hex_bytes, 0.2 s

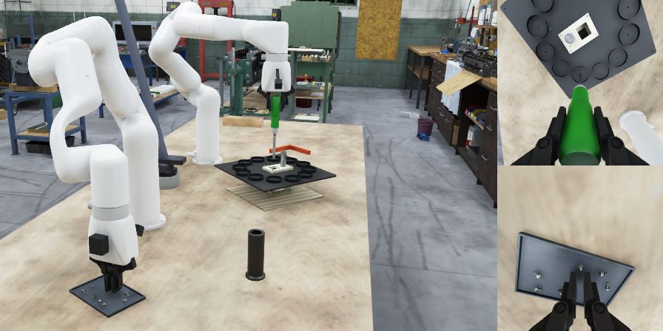R -285 558 951, -2 100 -4, 93 0 -36, 9. L 101 302 1733, 1 100 -1, -100 1 -3, 34. Camera 596, 1 29 96, 100 -2 0

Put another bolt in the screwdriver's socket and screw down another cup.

800800800800800800E4E7FB80E800800800800FFF
